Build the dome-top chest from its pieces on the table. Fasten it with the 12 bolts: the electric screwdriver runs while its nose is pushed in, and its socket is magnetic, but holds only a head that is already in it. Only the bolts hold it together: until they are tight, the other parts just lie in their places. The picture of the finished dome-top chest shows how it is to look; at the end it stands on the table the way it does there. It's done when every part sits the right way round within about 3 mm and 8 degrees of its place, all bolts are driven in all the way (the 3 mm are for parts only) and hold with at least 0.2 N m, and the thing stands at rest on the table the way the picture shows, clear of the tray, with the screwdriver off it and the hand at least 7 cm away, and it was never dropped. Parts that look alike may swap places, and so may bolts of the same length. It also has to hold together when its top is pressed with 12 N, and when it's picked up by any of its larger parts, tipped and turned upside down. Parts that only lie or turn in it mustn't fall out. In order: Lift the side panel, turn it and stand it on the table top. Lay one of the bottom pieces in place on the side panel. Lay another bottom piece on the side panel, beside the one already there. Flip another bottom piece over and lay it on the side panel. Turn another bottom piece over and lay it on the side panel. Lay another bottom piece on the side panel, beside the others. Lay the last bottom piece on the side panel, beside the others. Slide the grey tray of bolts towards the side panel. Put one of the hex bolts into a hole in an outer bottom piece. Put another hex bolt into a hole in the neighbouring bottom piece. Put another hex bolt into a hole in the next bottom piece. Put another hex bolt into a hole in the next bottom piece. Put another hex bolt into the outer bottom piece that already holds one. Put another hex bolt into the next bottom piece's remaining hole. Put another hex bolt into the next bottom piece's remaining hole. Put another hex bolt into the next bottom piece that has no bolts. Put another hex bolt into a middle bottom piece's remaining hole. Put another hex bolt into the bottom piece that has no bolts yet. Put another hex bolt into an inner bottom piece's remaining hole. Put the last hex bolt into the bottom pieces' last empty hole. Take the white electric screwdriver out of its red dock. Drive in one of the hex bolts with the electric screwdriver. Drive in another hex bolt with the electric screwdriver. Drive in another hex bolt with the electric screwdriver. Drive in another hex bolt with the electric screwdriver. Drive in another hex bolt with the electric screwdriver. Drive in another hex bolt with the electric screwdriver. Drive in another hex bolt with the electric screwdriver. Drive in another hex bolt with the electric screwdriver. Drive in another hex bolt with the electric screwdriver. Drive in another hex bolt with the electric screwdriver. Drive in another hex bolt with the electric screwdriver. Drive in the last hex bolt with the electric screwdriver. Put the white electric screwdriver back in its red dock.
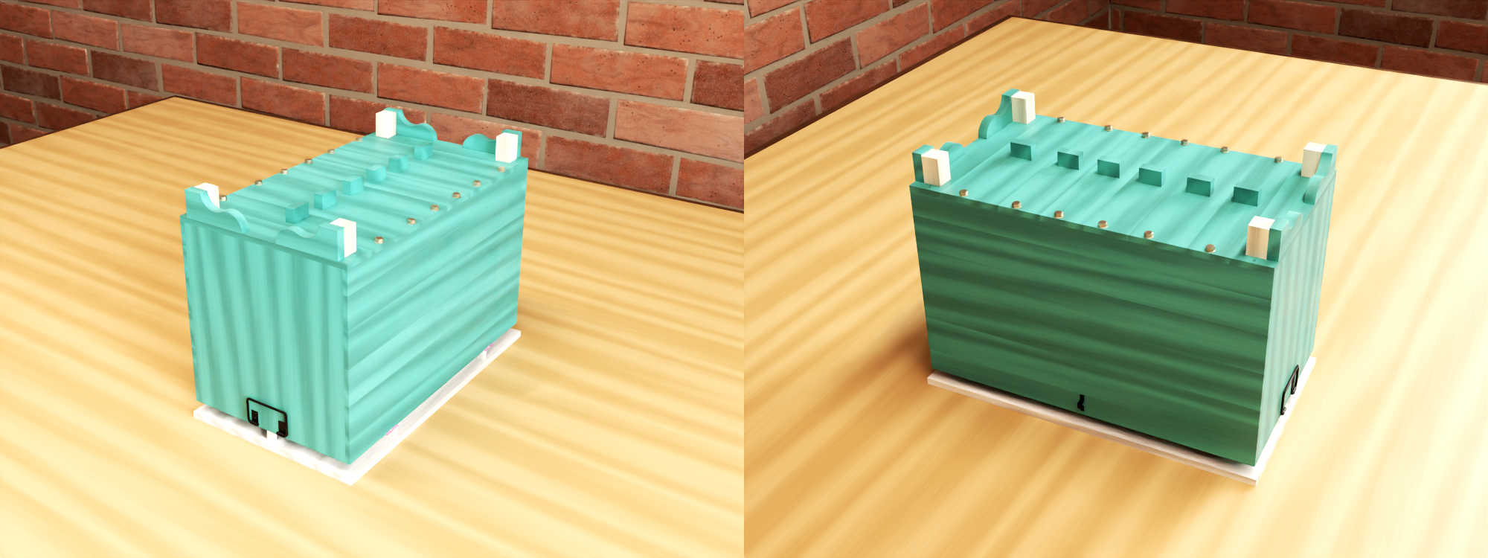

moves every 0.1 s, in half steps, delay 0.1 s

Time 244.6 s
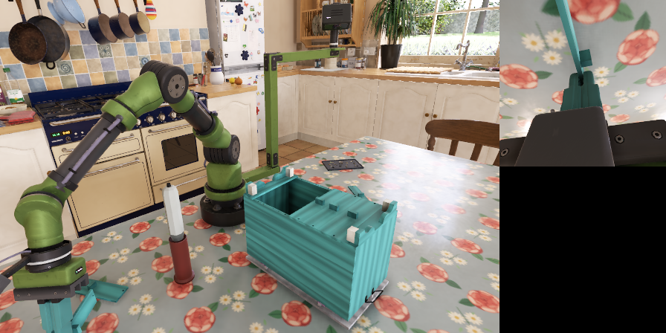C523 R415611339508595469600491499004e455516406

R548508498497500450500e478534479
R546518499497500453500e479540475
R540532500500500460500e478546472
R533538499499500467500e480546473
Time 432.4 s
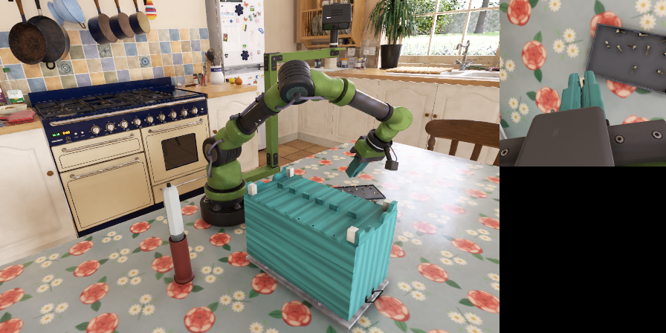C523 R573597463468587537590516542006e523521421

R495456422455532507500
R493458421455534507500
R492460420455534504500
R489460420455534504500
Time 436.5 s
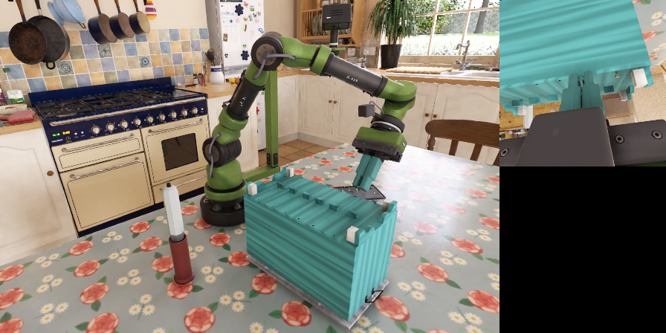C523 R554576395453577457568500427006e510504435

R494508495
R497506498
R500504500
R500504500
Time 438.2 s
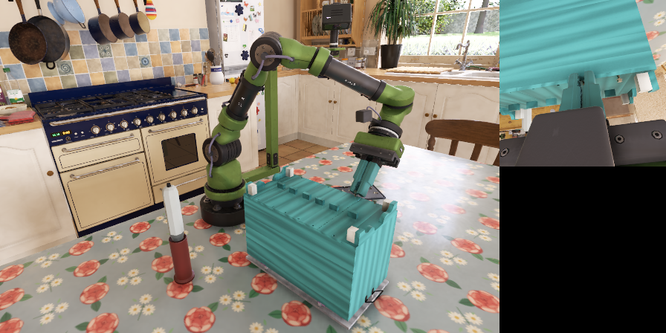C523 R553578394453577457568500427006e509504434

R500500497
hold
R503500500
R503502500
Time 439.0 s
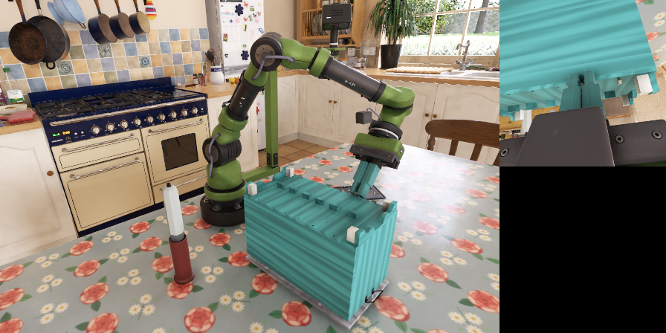C523 R553578394453577457568500427006e510505434

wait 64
R500502500500500500515
R500502500500500500504
hold
hold
hold
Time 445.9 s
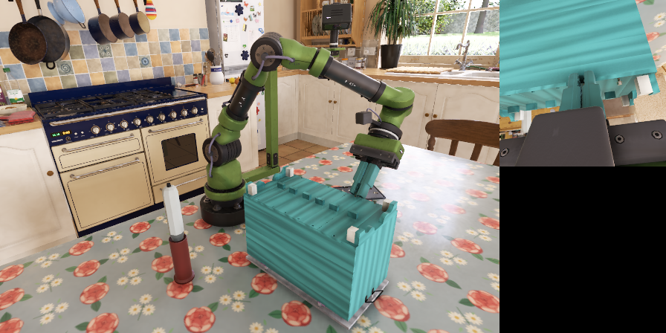C523 R553579394453577457568500427006e510505434

hold
hold
hold
hold
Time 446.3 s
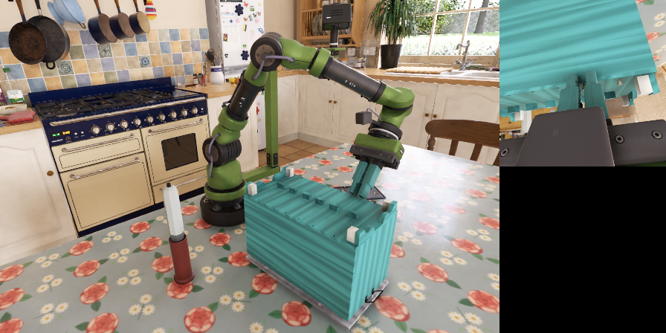C523 R553579394453577457568500427010e510505434

hold
hold
hold
hold
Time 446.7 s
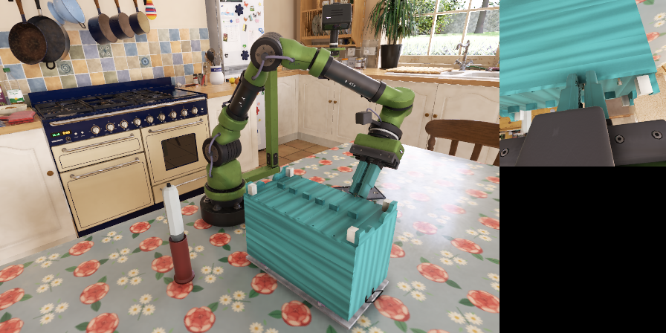C523 R553579394453577457568500427010e510505434

hold
hold
hold
R503490502
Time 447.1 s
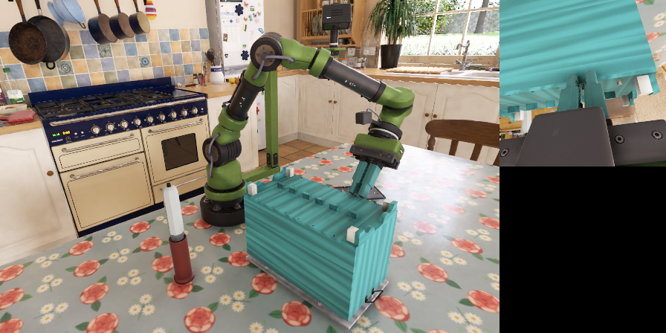C523 R553579394453577457568500427010e510505434

R507472508
R515456521502498497500
R525446541511498491500
R533456566523494485500
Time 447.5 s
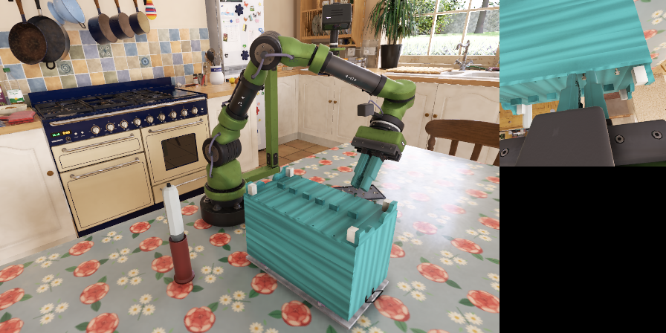C523 R555573396454578457569500427010e509504436

R537482584534492478500
R539504593541490475500
R539520596541490475500
R541528597539490474500
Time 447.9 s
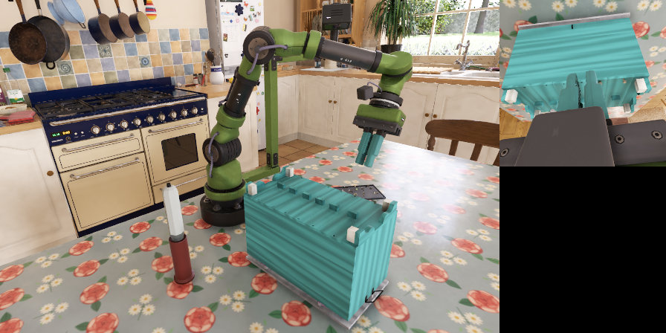C523 R562568413468591474573506432010e505501439

R544534596539492474500
R545538595539492474500
R546540593539494474500
R547542591536494474500
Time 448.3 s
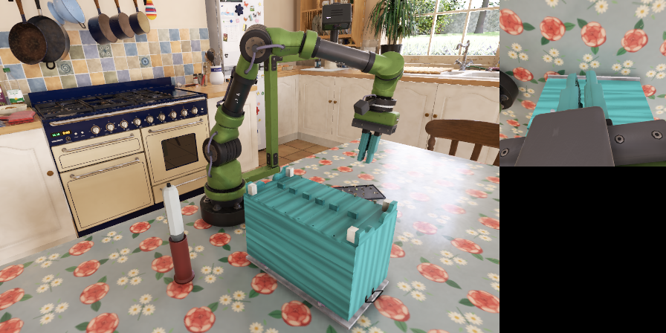C523 R571575434486599500579511440010e503500438

R548544590533494475500
R549546588532496476500
R549548588531496475500
R549548588529498477500e529526467
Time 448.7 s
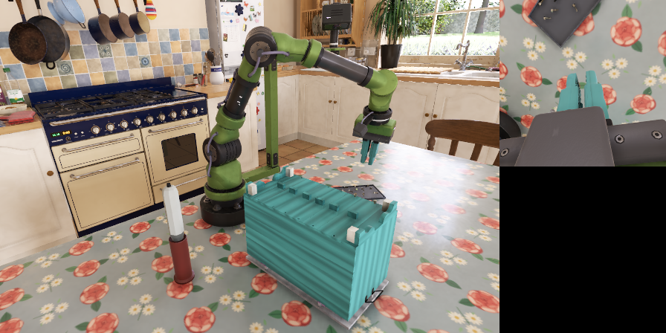C523 R581584453503597525584511446010e506502435

R549550585527498477500
R550552581525500476500
R550554581523500475500
R544558575519502477500
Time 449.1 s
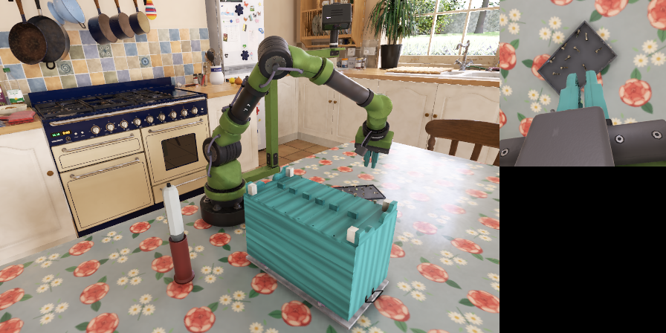C523 R591595472518588544586508450010e514509429

R539564566517502480500
R530562547513502482500
R516556526508502486500
R504540508503504492500
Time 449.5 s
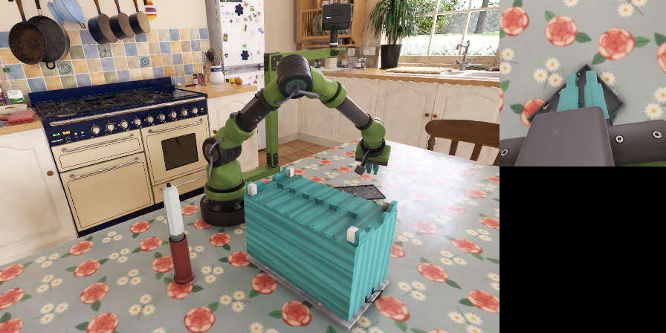C523 R599607485530579554586502449010e524519424

R500520500
R500506500
R500502500
hold
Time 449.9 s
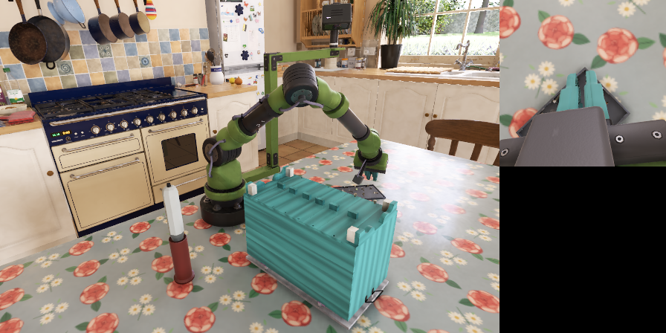C523 R600612487534577555585500448010e526523423

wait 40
R500504500500496500500
R502516501500482500500
R502526504500472500500
R501530506500468500500
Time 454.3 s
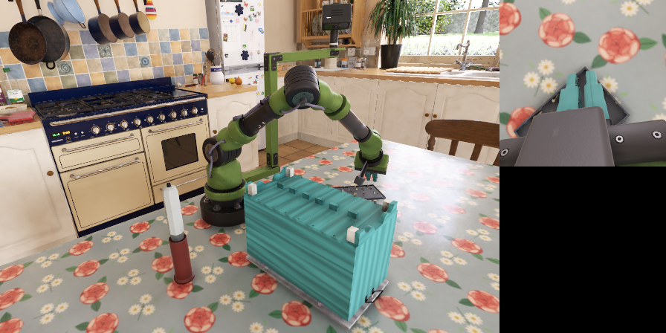C523 R600614487531577556588500453010e528525421

R499528504500472500500
R499520502500484500500
R500512500
R501508498
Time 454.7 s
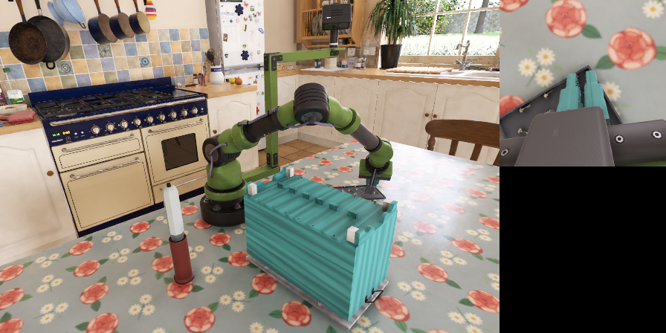C523 R600619487519577561595500470010e532533419

R501506498
R500504500
hold
hold
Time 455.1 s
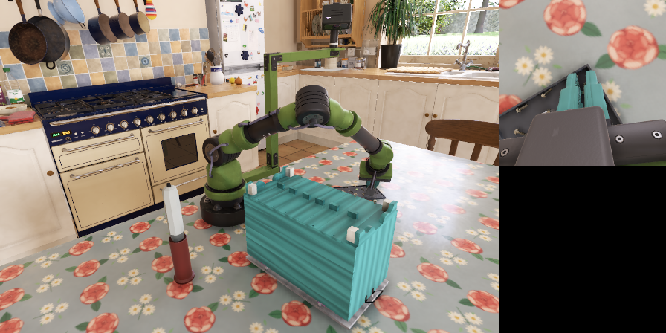C523 R600621487519577561595500470010e533534419

R500500500500500500490
hold
hold
hold
hold
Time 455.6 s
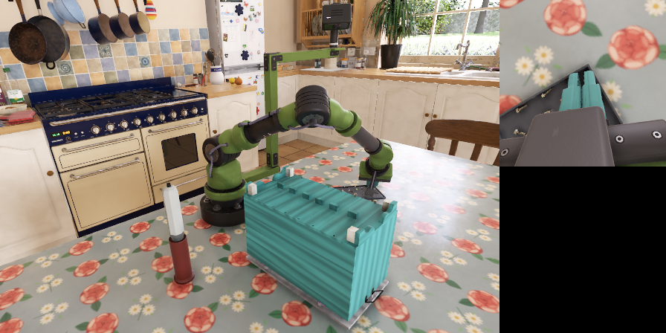C523 R600621487519577561595500470006e533534419

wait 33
R500496500
R500478500
R500456497
R494436488496502502500
R488422476490502507500
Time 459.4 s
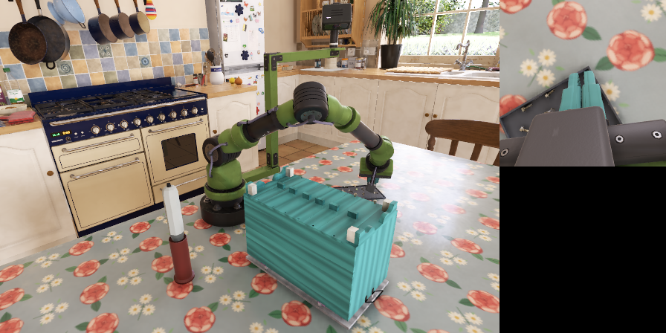C523 R600615487520577561595500470006e529529420

R479424457481504513500
R472434437473506517500
R466444425466508520500
R461450417463510523500
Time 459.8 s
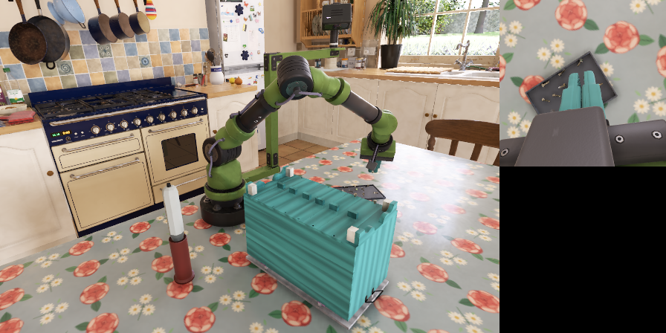C523 R596601478515586550594503467006e522517425

R458456415463510523500
R455460413463512523500
R453460411462512522500
R453460411462514522500
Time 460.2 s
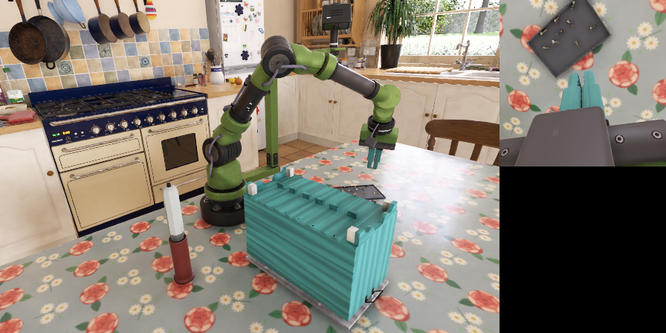C523 R587591460504597524590507458006e514507434

R452460413463514520500
R451460412463514520500
R447460409463514520500
R446460411463514523500
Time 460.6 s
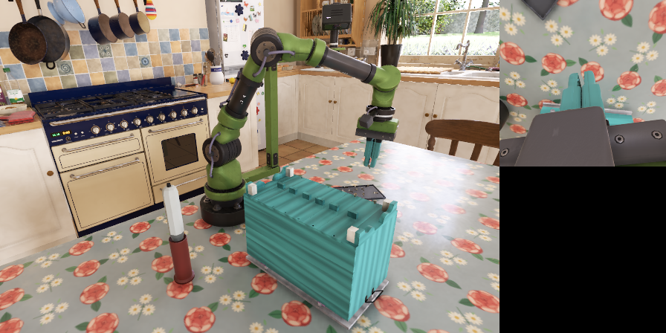C523 R577582442492600498584506447006e508502439

R445462413463514523500
R445464413465516521500
R442466413465516521500
R440474416465516524500
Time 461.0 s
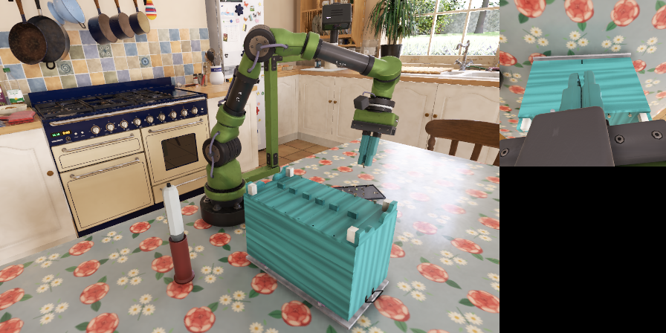C523 R565572421474592472576502435006e505500443

R440494423469514525500
R444514434476512522500
R459526455485508517500
R473528476492504511500
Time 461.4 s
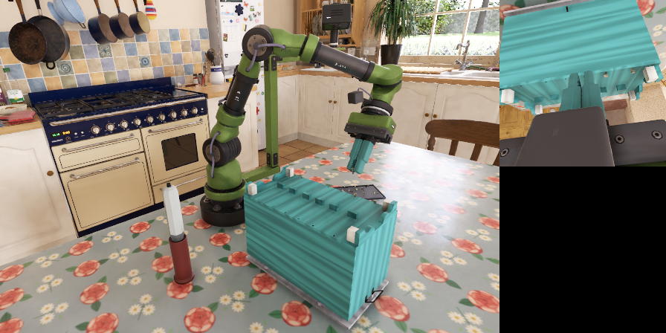C523 R553572405457579458569499428006e506500441

R487518488
hold
hold
hold
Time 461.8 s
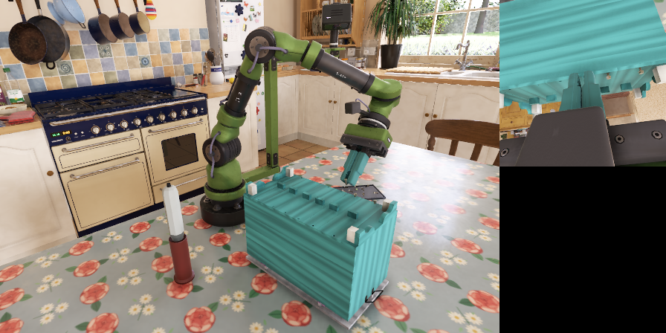C523 R550575403454577456568500427006e507501441

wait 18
R498500499
R490504493
R484506488500502500500
R487508491
R495506494
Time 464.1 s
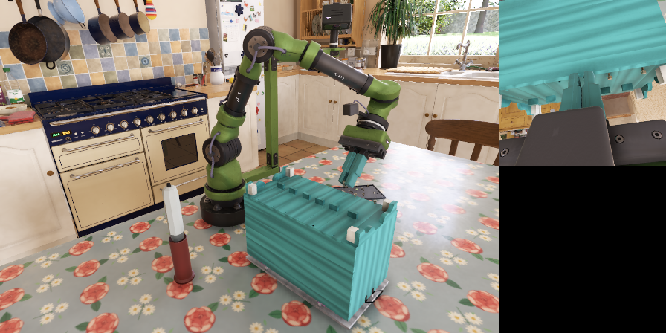C523 R548576402453577457568500427006e506500441

R498506496
R498504499
R498502499
R498502499
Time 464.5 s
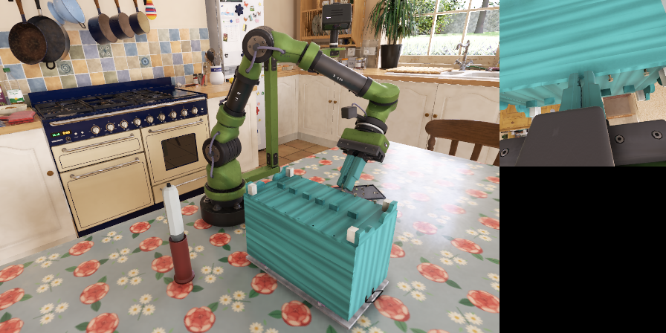C523 R548577401453577457568500426006e506500440

R499502502
hold
R500500500
R500500497
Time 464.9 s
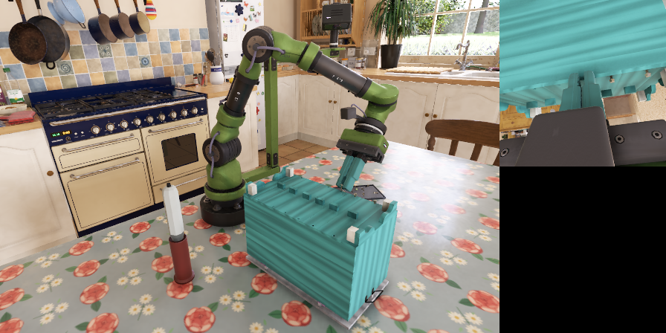C523 R547578401453577457568500426006e505500440

R501500496
R502502497
R503502500
R502500504
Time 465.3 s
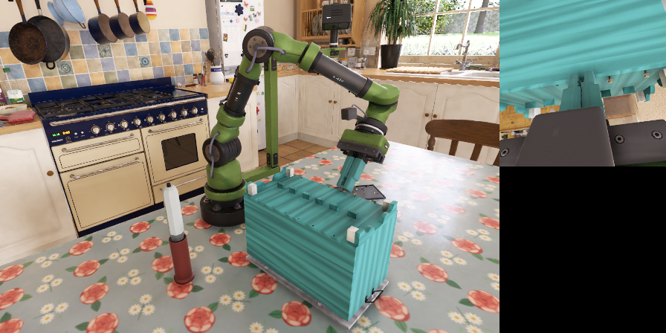C523 R548578400453577457568500426006e506501440

R499500504
hold
R497502500
R497500498
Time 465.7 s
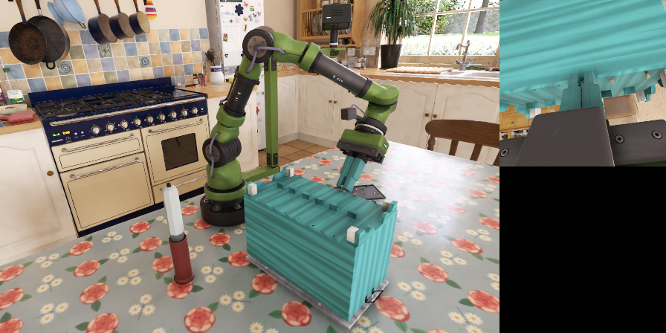C523 R548578401453577457568500427006e506501440

R500500497
R502500497
R504502498
hold
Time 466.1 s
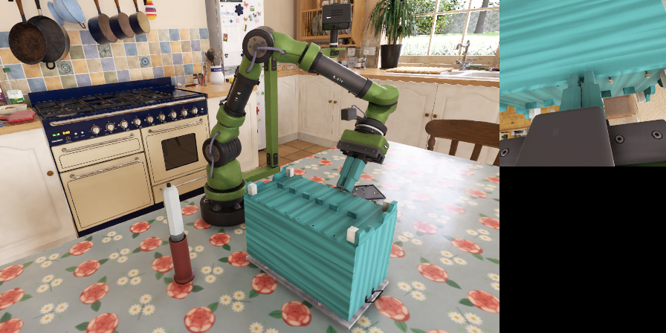C523 R548578400453577457568500426006e506501440

R500502503
R499504502
hold
hold
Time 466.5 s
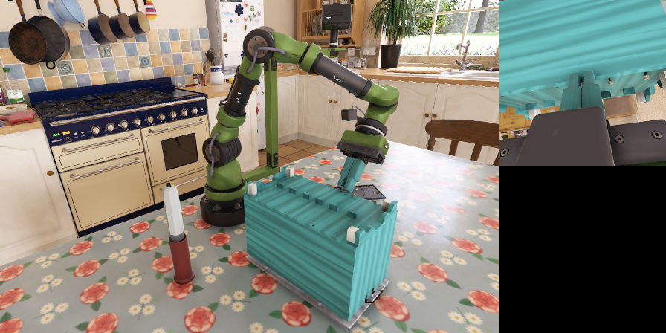C523 R548578400453577456568500427006e506501440

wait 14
R499504502
hold
R498504499
R497504500
R499502502
R500502503500500500500
R500504500
R501504498
hold
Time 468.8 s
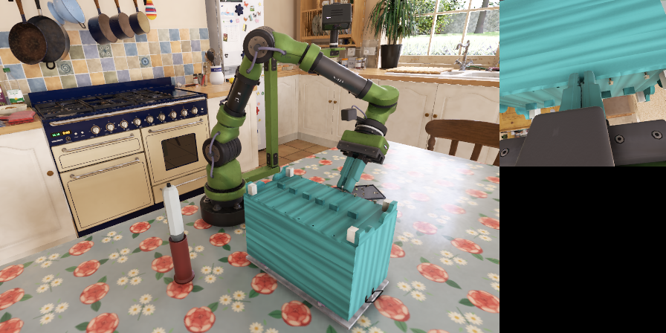C523 R548578401453577456568499427006e506501440

R502502497
R499502494
hold
R497504498
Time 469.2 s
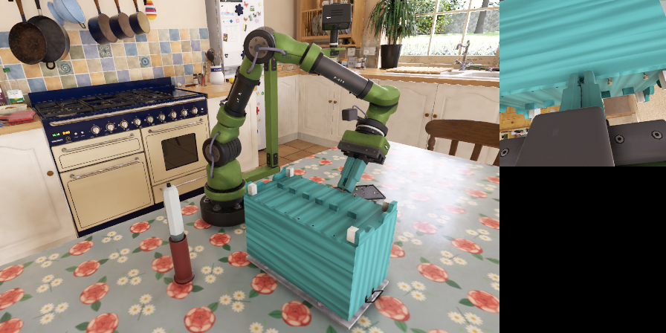C523 R548578400453577456568499427006e506501440

R496502499
R493502502
hold
R498504503
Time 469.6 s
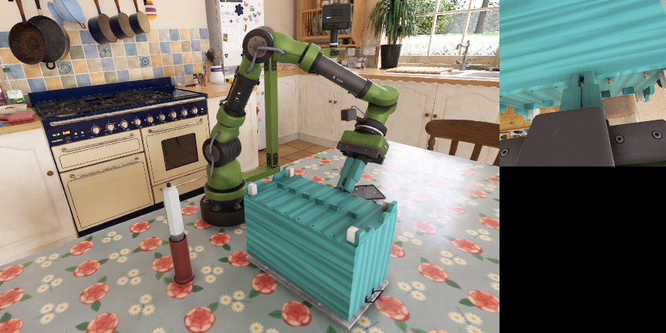C523 R547578400454577456568499427006e506501440

R501504506
R502502507
hold
R503502502
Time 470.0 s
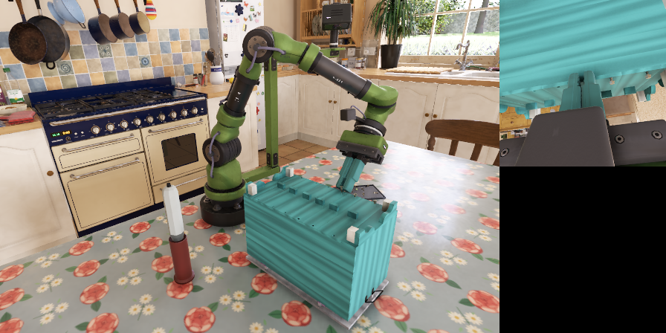C523 R547578401453576456568499427006e506501440

R503502500
hold
R500502500
hold
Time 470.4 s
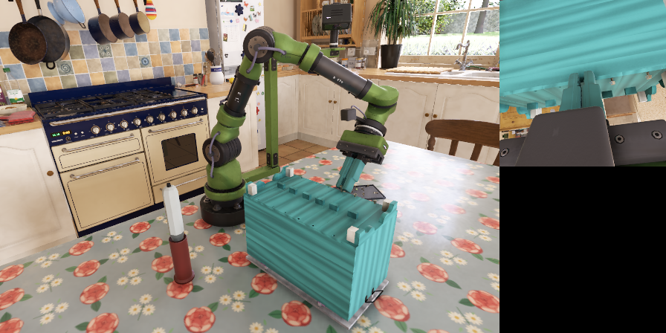C523 R547578401453576456568500426006e506501440

hold
R504502501
R507502498
R508502499
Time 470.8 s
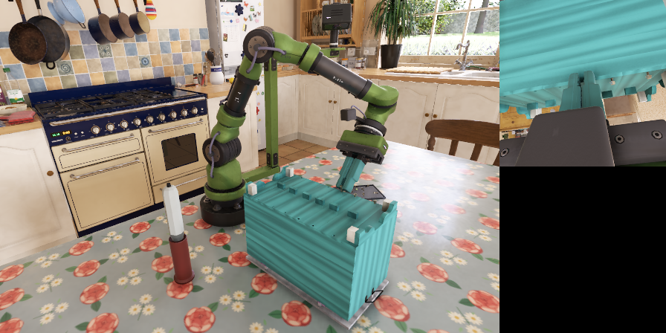C523 R547578401452576456567500426006e506501440

R508502499501500498500
R507502498
R502502497
hold
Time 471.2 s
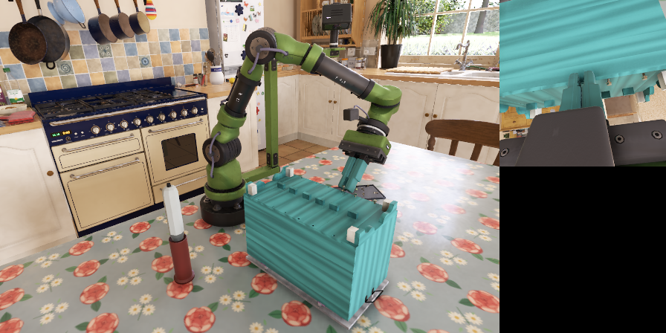C523 R549578401452577457567500426006e507501440

R498502496
R495502494
hold
R494502495
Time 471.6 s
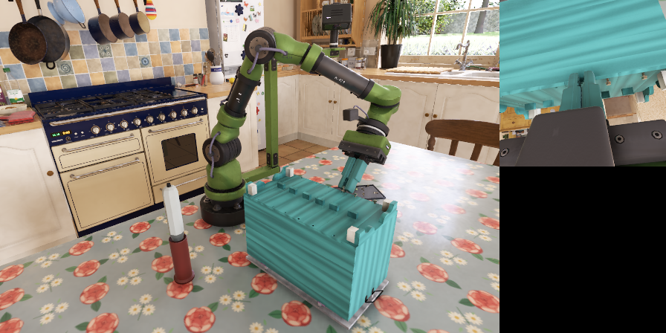C523 R548578400453577457567500426006e507501440

R494502498
hold
R496502502
R496504502
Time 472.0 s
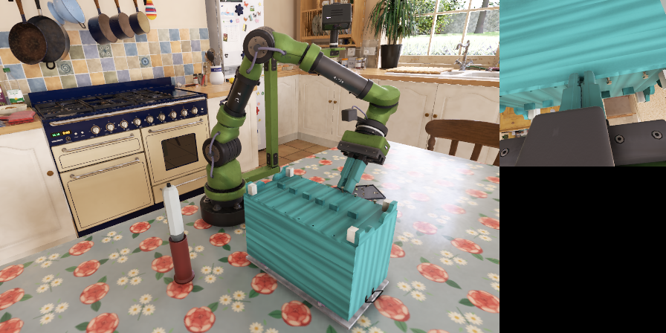C523 R548578400453577456567499426006e506501440

R496504502
R496502505
R495502506
R498504506
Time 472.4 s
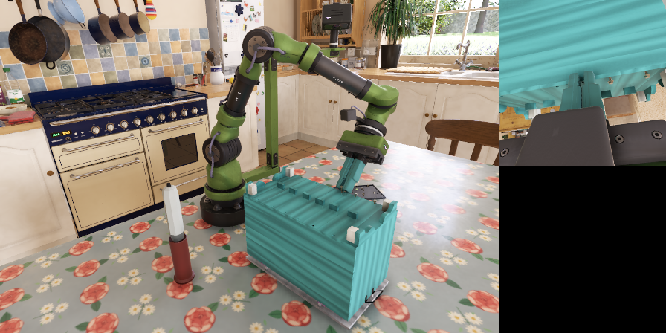C523 R547578400453577456568499426006e506501440

R499504504
R501502506
R502502507
R504502505
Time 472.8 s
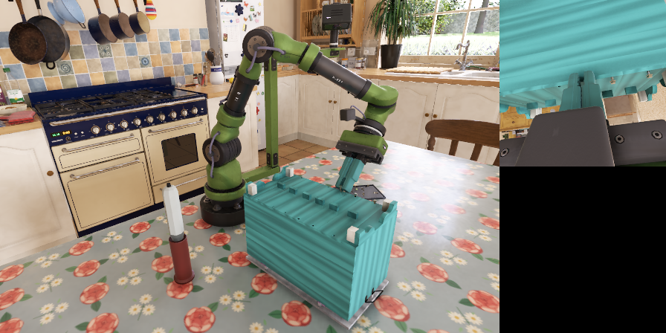C523 R547578401453577456567500426006e506501440

hold
R500502500
hold
R500502500
R500502500
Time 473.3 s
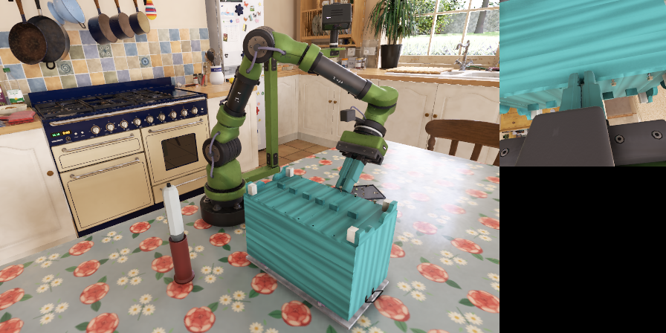C523 R547579401453577457567500426006e506501440

R500504500
hold
R502504501
hold
R500504500
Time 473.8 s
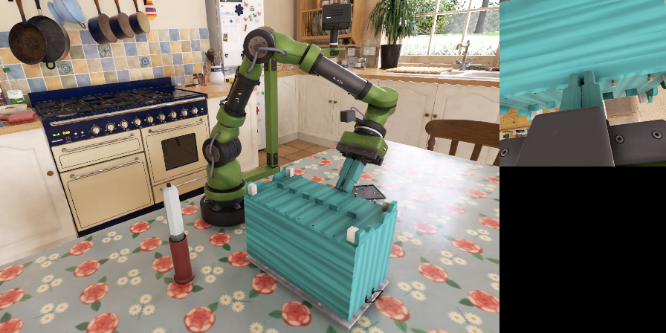C523 R547579401452576456567500426006e506501440

hold
R500502500
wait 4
R499502502
R500502503
R502502501
R503504500502500501500
R503502500
hold
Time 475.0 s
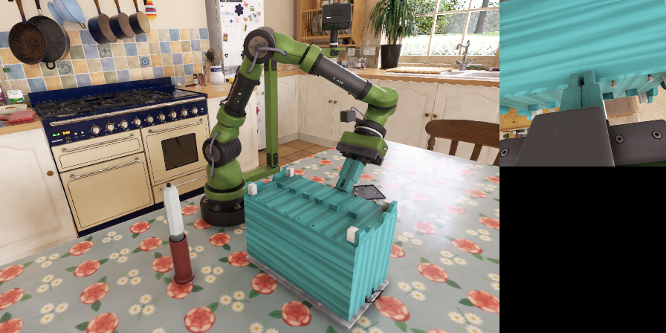C523 R547579401452576457567500426006e506501440

R500500500
R500502500
hold
R500504500
R500506500
hold
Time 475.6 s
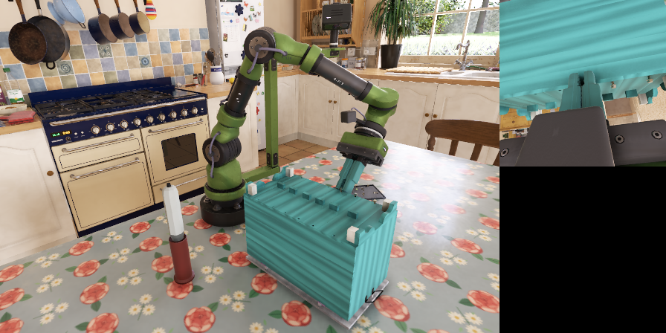C523 R547579401452576457567500426006e506501440

hold
R499504502
R499502502500500500500
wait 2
R498504499
